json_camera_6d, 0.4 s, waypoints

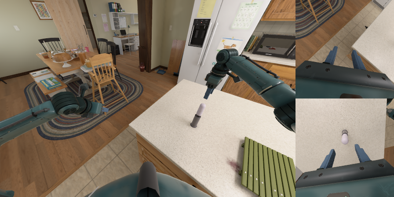R 351 -25 569, 0 78 63, -71 44 -55, 62. L -247 59 527, 11 21 97, 99 11 -13, 45. Base. Head 0 39. Camera 632, 0 -78 -63
{"right": {"position": [0.351, -0.025, 0.569], "rotation": [0.705, 0.445, -0.553, -0.710, 0.441, -0.550], "gripper": 0.062}, "left": {"position": [-0.247, 0.059, 0.527], "rotation": [0.135, -0.972, 0.195, 0.985, 0.111, -0.131], "gripper": 0.045}, "base": [0.000, 0.000, 0.000], "head": [0.001, 0.679]}

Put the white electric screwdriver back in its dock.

{"right": {"position": [0.351, -0.026, 0.568], "rotation": [0.704, 0.445, -0.553, -0.710, 0.441, -0.549], "gripper": 0.062}, "left": {"position": [-0.246, 0.059, 0.527], "rotation": [0.133, -0.972, 0.192, 0.986, 0.109, -0.130], "gripper": 0.045}, "base": [0.000, 0.000, 0.000], "head": [-0.001, 0.679]}
